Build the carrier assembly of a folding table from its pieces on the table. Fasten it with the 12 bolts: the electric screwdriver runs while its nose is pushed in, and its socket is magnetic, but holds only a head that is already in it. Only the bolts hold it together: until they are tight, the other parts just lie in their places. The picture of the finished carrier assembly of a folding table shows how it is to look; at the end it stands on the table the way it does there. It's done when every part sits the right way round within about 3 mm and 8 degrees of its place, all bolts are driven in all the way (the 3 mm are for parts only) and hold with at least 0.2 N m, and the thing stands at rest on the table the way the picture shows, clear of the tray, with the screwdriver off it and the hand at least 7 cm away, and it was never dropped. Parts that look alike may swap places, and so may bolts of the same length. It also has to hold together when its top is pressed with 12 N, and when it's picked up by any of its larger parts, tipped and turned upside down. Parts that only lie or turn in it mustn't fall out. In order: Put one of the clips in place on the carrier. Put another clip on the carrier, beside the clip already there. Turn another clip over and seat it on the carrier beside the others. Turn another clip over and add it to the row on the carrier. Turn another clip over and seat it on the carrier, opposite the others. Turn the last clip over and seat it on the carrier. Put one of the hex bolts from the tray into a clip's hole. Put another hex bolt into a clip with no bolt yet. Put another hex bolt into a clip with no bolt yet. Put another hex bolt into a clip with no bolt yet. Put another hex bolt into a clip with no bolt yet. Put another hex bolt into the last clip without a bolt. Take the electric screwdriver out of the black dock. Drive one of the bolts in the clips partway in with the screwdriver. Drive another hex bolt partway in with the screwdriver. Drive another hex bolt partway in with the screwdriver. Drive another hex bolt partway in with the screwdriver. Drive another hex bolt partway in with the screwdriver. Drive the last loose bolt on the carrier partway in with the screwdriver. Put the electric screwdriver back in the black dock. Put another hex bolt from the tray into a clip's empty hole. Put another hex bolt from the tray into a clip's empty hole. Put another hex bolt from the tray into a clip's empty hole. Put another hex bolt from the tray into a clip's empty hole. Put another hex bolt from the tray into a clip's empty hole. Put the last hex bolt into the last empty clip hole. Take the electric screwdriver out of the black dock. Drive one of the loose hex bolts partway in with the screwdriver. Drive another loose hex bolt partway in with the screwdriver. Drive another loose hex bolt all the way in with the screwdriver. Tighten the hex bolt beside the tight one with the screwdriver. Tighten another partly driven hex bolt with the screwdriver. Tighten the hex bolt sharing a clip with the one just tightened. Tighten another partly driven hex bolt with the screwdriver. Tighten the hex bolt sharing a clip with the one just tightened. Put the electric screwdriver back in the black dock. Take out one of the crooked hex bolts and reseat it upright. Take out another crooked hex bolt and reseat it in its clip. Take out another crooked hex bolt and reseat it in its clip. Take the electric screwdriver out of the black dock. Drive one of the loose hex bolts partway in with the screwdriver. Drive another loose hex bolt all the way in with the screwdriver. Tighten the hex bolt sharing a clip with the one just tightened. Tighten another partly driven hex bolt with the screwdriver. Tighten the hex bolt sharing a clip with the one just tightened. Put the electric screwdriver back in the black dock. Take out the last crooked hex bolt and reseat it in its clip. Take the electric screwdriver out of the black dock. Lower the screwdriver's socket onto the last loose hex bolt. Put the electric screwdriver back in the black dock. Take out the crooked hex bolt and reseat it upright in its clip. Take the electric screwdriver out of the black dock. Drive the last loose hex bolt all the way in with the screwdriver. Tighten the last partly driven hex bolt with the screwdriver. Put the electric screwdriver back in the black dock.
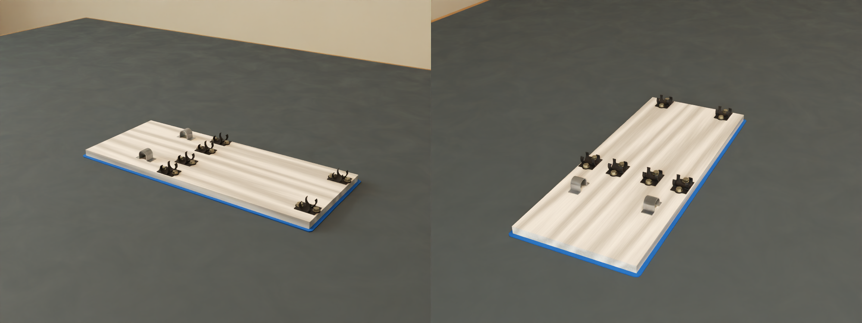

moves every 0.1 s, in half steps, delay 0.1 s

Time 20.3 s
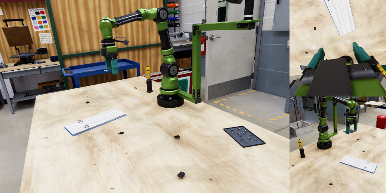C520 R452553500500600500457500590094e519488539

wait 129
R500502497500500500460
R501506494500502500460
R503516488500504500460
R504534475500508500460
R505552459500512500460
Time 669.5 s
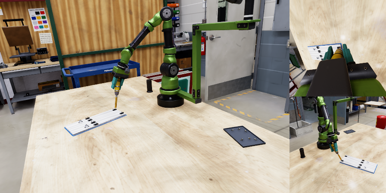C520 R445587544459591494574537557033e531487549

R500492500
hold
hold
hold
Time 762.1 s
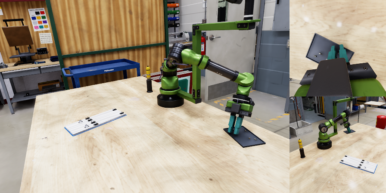C520 R583616436470591470430500571014e533532474

R500498500
R500496500
R500492500
R500488500
R500490500502500499500
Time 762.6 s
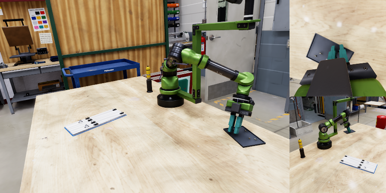C520 R583615436470591470430500571014e532531474

R500496500505500496500
R501500502510500490500
R502500503515500484500
R504498505520500480500
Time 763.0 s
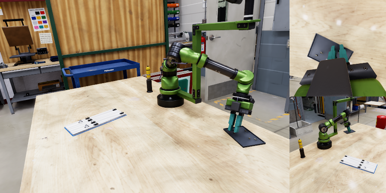C520 R584614436475593475430500571014e528532474

R505498504525500477500
R505498504526500474500
R502498503526500474500
R502498503526500474500
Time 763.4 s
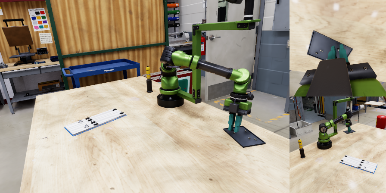C520 R585613437492599492430500571014e520536473

R502500503526500474500
R504500502526500474500
R502498503526500474500
R502498503526500474500
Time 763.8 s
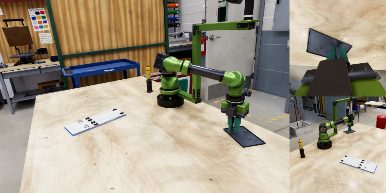C520 R585613438511599511430500571014e513543471

R502498503526500474500
R504498502526500474500
R502500503526500474500
R501500502524500475500
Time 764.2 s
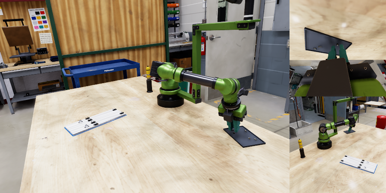C520 R586613438530591530430500571014e509551471

R501498502524500475500
R501498502526500474500
R501500502526500474500
R501500502526500474500
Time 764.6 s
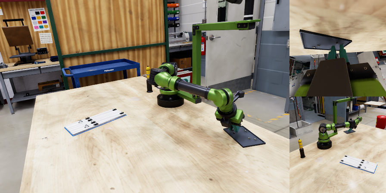C520 R586612439546577545430500571014e508560470

R504500502526500474500
R503500500526500474500
R501500502526500474500
R501500502524500475500
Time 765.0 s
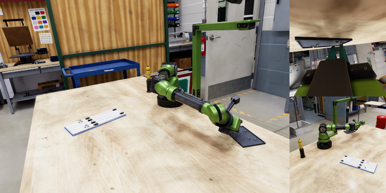C520 R586612439559556558430500571014e510568469

R501500502524500478500
R500500500519500482500
R500502500514500485500
R501504502509500491500
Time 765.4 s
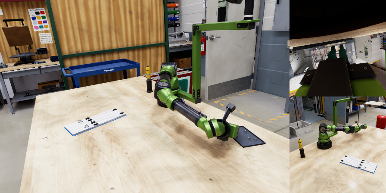C520 R586612439566537565430500571014e513575469

R500506500
R500508500
R500510500
R500508500
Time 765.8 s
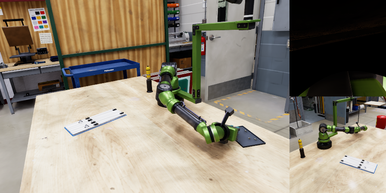C520 R586614439567534566430500571014e514576469

hold
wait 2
R500500500
hold
Re547406486
